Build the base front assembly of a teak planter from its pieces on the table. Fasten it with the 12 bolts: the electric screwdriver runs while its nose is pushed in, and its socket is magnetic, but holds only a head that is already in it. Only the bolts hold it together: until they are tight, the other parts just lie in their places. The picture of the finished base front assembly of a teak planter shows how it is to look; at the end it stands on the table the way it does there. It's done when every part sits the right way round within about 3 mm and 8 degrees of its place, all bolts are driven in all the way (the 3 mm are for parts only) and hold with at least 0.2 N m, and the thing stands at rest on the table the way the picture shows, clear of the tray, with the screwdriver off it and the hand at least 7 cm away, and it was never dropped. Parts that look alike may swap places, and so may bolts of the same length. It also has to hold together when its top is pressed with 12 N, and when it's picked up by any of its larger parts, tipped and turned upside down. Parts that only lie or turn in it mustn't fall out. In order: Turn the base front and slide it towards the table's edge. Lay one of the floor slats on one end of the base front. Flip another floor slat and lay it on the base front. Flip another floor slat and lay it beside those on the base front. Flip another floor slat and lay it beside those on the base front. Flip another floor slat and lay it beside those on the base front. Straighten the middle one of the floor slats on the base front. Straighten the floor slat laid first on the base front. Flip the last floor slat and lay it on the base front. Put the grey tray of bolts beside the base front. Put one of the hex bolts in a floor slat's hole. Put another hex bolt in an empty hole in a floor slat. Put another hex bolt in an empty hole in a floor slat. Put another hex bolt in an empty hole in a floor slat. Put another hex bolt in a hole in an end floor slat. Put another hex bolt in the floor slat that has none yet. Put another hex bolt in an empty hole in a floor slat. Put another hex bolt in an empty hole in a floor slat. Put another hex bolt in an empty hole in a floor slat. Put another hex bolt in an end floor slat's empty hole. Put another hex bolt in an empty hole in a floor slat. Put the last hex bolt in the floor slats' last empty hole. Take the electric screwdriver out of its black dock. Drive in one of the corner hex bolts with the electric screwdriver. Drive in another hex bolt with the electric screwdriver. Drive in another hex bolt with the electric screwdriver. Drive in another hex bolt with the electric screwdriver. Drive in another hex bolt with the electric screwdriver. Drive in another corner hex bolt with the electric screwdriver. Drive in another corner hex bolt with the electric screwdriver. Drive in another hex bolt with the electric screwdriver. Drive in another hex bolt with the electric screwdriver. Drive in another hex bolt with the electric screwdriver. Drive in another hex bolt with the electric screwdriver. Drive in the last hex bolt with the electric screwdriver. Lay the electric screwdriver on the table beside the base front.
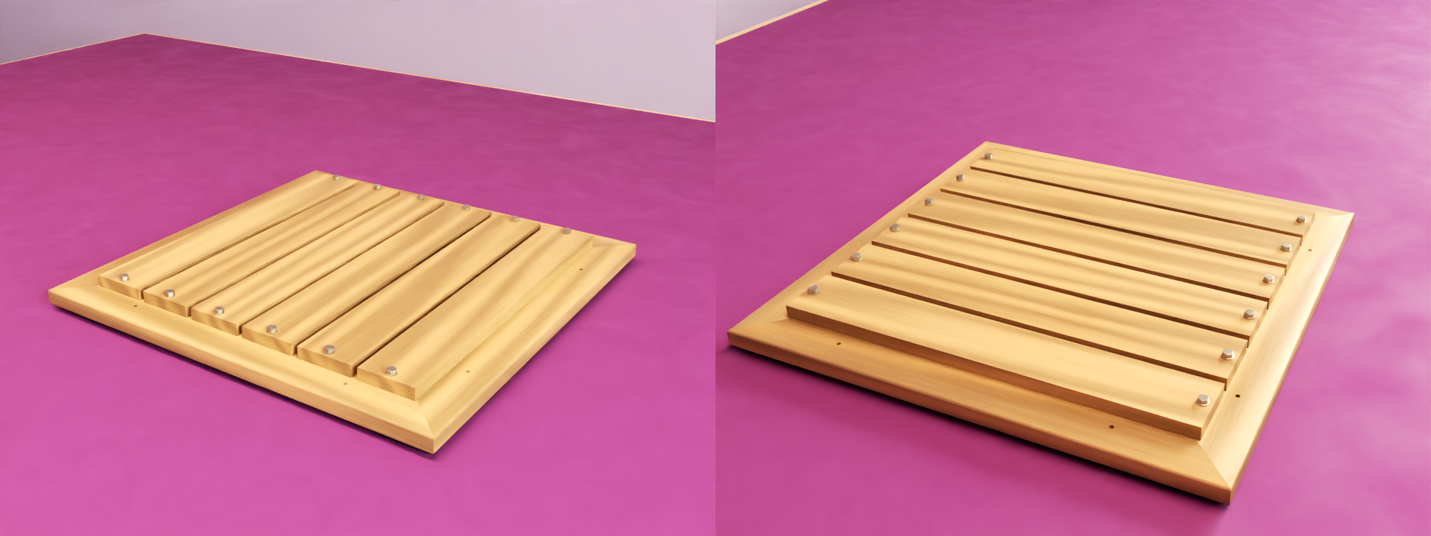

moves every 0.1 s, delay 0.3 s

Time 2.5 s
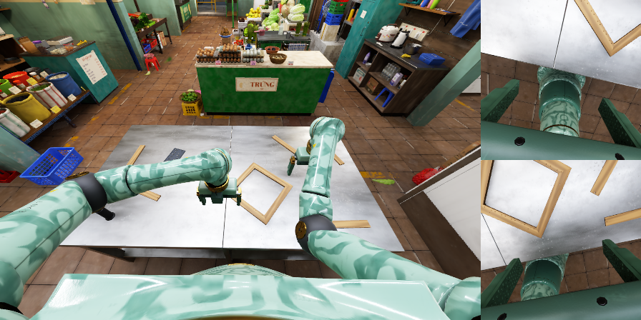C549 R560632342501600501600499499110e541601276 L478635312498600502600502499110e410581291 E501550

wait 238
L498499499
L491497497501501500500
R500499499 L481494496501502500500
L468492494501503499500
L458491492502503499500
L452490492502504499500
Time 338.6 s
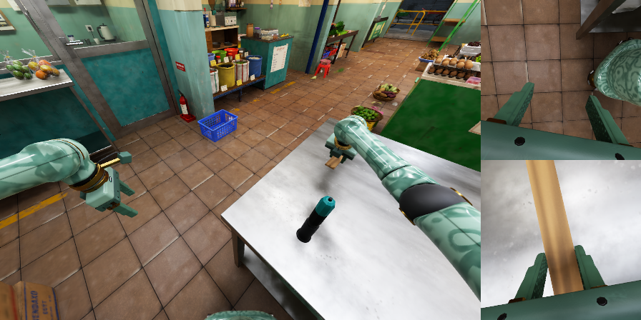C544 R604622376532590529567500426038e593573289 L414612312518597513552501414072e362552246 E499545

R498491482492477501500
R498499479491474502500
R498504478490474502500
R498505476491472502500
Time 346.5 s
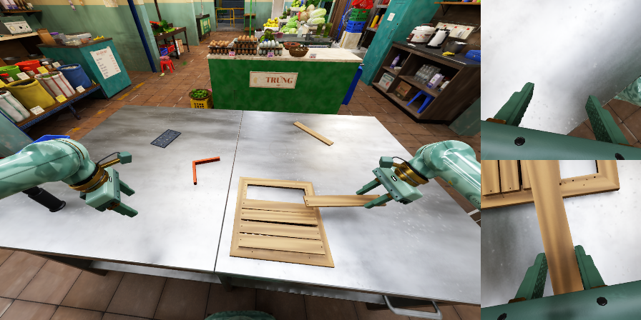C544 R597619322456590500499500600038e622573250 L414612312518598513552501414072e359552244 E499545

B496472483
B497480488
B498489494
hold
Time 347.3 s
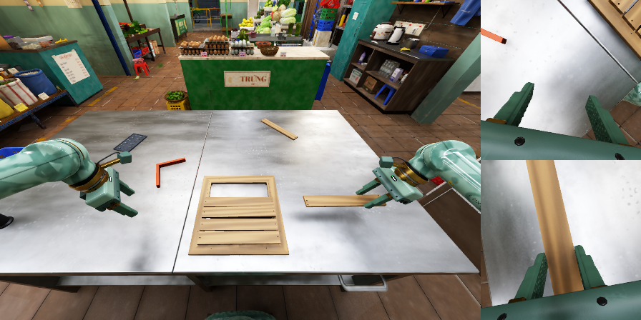C544 R597619321457590500499500600038e625573249 L414612312518598513552501414072e362552246 E499545

hold
hold
hold
hold
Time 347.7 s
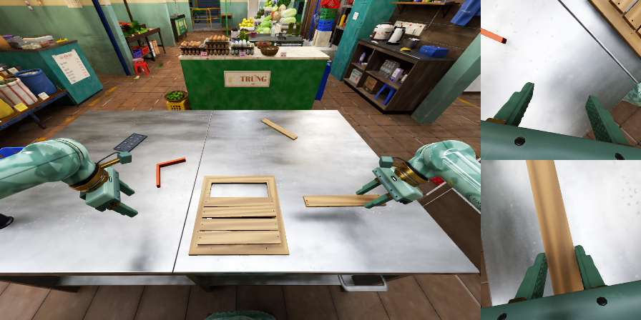C544 R597619322456590500499500600038e625573249 L414612312518598513552501414072e362552246 E499545

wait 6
R497499500500500501500 L502499500500500499492
R490497500500500503500 L507497501501501496500
R479494501500500507500 L514495503501503492500
R465491503500500513500 L522492504501505487500
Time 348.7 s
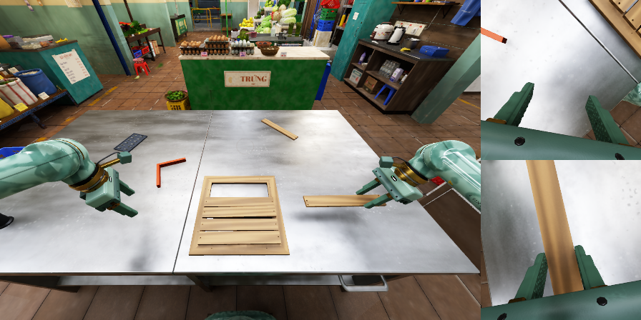C544 R597619322456590500499500600038e625573249 L414611312519597513552501414069e362552246 E499545

R455488504500500517500 L530489505502506483500
R450487503500500519500 L537485507504507479500
R450486501500500519500 L541482508504508477500
R451485501500500520500 L541482509504507476500
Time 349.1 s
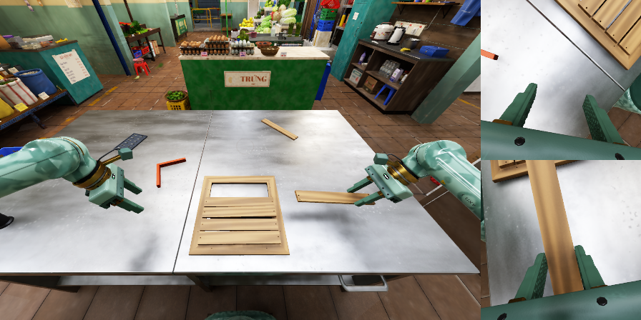C544 R583616323442581499499500600038e623576250 L423608314536592513546495411064e362553247 E499545

R452485502500500520500e484522504 L540483509505507477500
R450485503500500520500 L541482508505507476500
R449485502500500520500 L542480507506507476500
R452484502500500520500 L540479506506506476500
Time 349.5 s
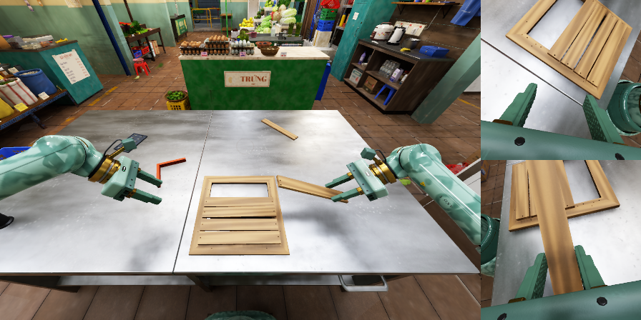C544 R565611323424565499499501600038e620581251 L438602317562577513535488407064e364555249 E499545

R453484501500500520500 L538478506506505476500
R450484502500500521500 L538478507506505476500
R449483503500500521500 L538480507507504476500
R452483504500500520500 L537483506507504476500e521531510
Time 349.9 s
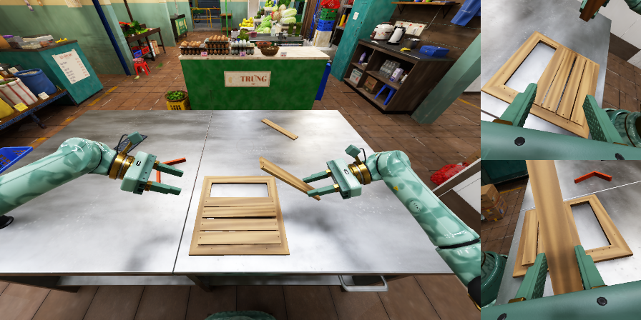C544 R542603324407537498499501600038e609593254 L457592321588547511519487403064e368565254 E499545

R455483504500500519500 L535483505507503477500
R454482504500500518500 L536480506507503476500e536545507
R453482504500500518500 L535479506507503476500e545551505
R454484505500501519500 L531482506506502479500e546544503
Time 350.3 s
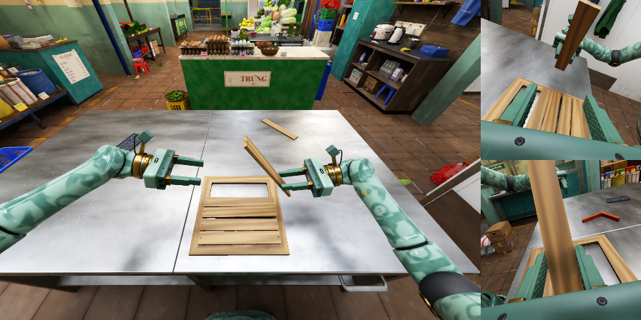C544 R522597325400509498498501600038e594603257 L473584324599514508509492401064e377578259 E499545

R460487504500501517500 L525485504504501484500e541533501
R472491501500500512500 L517489503503500488500
R485495499500500506500 L510493502502500493500
R494498500 L504497500501500497500
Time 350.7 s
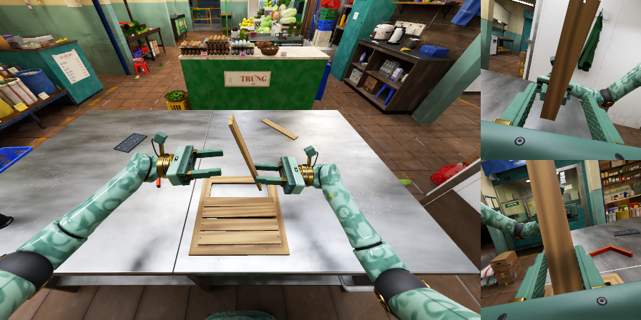C544 R503590327402482498498501600038e576610258 L486577326599484504504499400064e396596261 E499545

hold
hold
hold
hold
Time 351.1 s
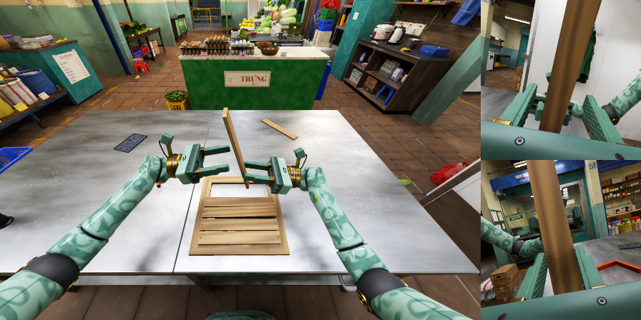C544 R499589327403477498498501600038e572611259 L488575327597477504504501400064e400599262 E499545

R500499499
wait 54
L501499500
L503499500e507504500
L507499500501501499500
L511498499
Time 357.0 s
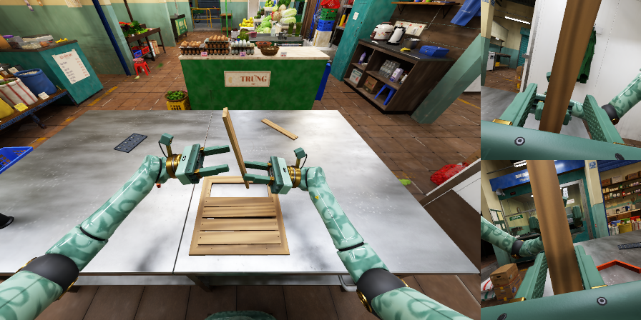C544 R499589327403477498498501600038e572611259 L488575327597477504504501400064e400599262 E499545

L513496499e513506503
L512496499
L508498500
L504498500
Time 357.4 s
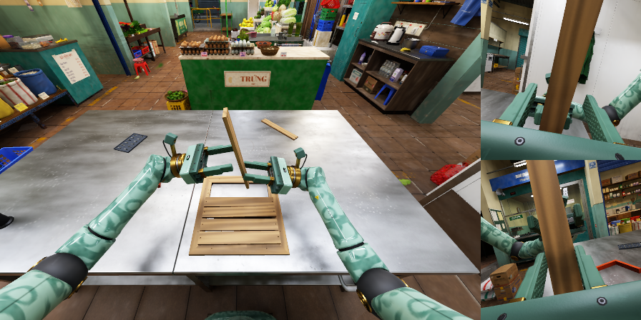C544 R499589327403477498498501600038e572611259 L492574327597476502503501400064e405601262 E499545

hold
hold
L500500499501500500460
L500500499501500500460
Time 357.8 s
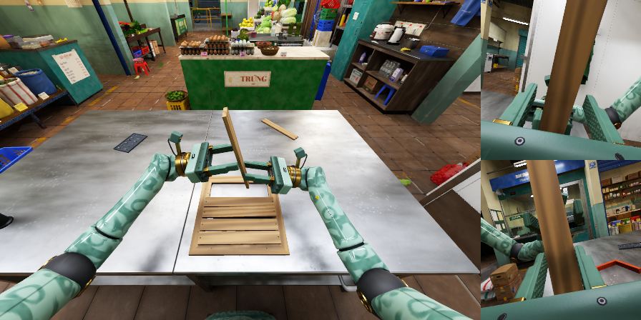C544 R499589327403477498498501600038e572611259 L495573327597476503503501400064e407602263 E499545

L500500499500500500460
L500499500500500500490
L500499500500500500490
L500499499500500500490
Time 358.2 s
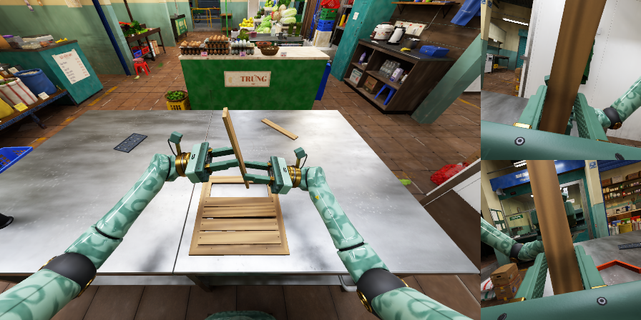C544 R499589327403477498498501600038e572611259 L495573327597476502503502400038e407602263 E499545

hold
hold
hold
R500500500
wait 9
R500500500500500500526
hold
hold
L500500500
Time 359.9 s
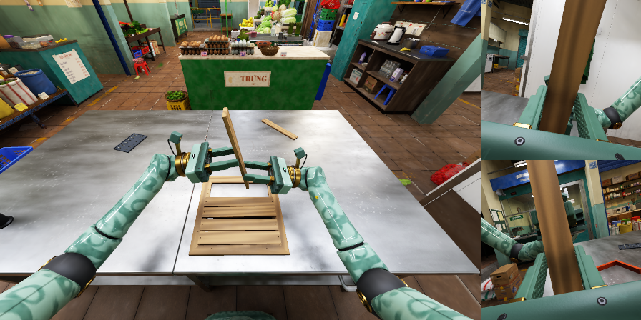C544 R499589327403477498497501600039e572611259 L495573327597477503503502400038e407602263 E499545

R501499499
R507501499
R516503499
R527506499500501499500
R537508499499501497500
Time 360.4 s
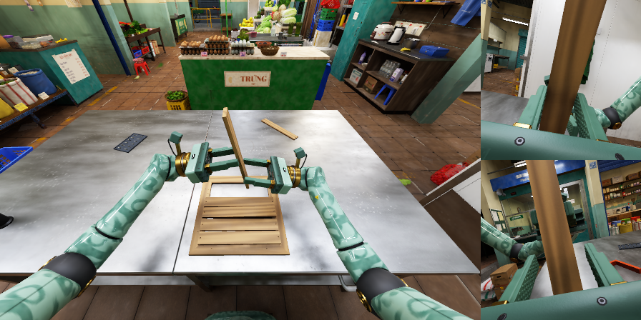C544 R499589327403477498497501600064e573611258 L495573327597476502503502400038e407602263 E499545

R541511498497501490500
R542513495495501481500
R540513493493502476500
R538513491493503473500e545476492
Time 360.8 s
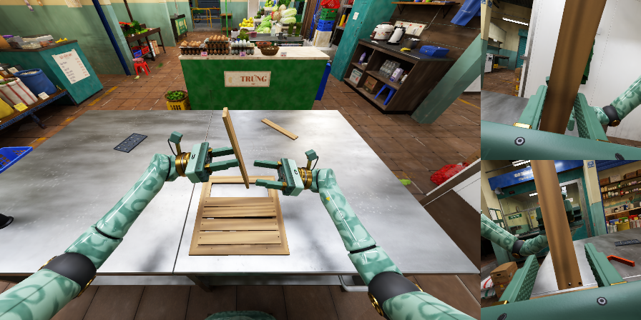C544 R512592327402481499499502600064e583609256 L495573327597476502503502400038e407602263 E499545

R538514490492504470500 L501504501500500504500
R540515490492505469500 L502510502500500509500
R542514490492506469500 L503518504500500517500
R542513491493506469500 L503524505500500525500
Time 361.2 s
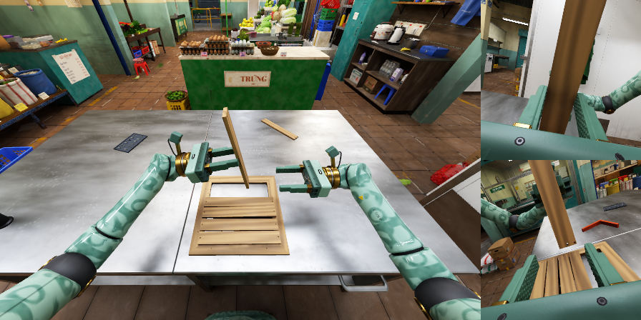C544 R526597325401512503504510599064e598602253 L494573327597476502503502400038e407602263 E499545

R541513492494507469500 L502529506500500530500
R540513492494508470500 L502531507500500531500
R541512491494509471500e519471498 L501531506500500531500
R544511490495509470500 L500532506500500531500
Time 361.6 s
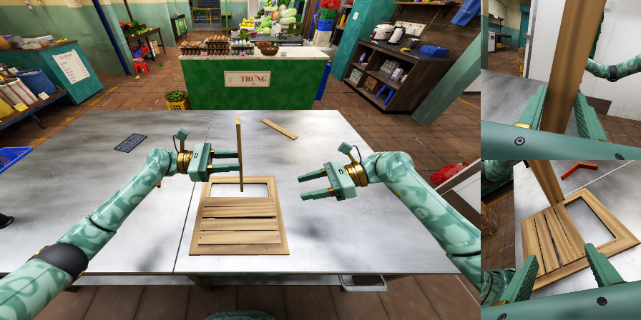C544 R546604321420560508521516596064e619583250 L496582329600505502502502400038e400593270 E499545

R544510490496509471500 L500532507500499531500
R541507491497508474500 L501531508500500531500
R531505493497506480500 L500531508500500532500
R520504496498504486500 L499530508500500531500
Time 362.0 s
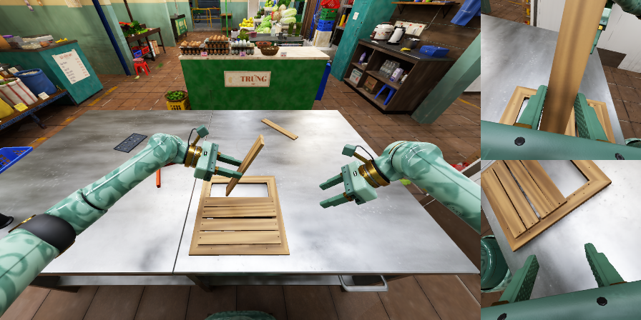C544 R564609317454588511540509591064e626570249 L497596332588548502501502400038e399581280 E499545

R509502498499502493500 L498529508500499531500
L498528507500499531500
L497527507501500531500
R500500499500500500500 L497526506501500531500
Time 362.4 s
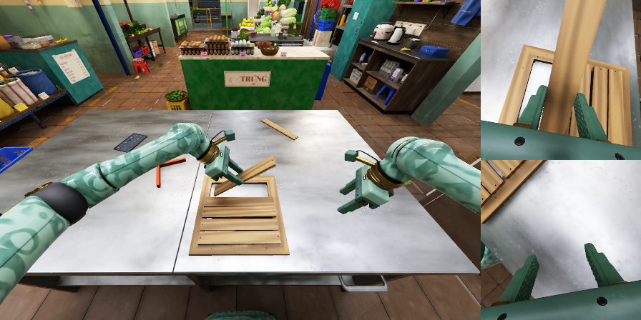C544 R576612315480597511549500587064e628566250 L497610335558582502500502400038e410570292 E499545

L498524506500500526500
L499523505500500521500
L499523503500500512500
L499521500501500505500
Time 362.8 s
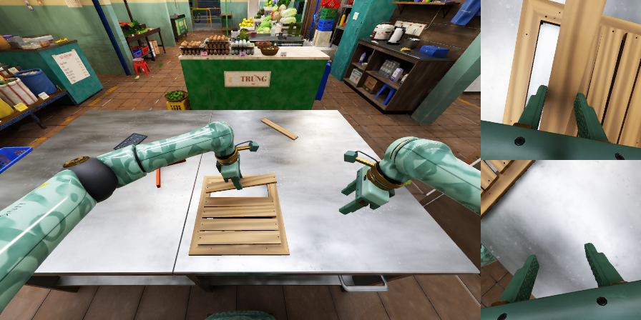C544 R576612315481598511549500587064e628566250 L496622339517599502500502400038e428563299 E499545

L500516499
L500511498
L501505499
hold
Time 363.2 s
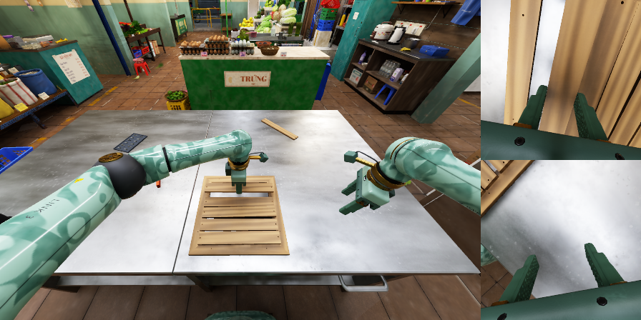C544 R576612315481598511549500587064e628566250 L495632340501600502500502400038e435566299 E499545

hold
hold
hold
hold
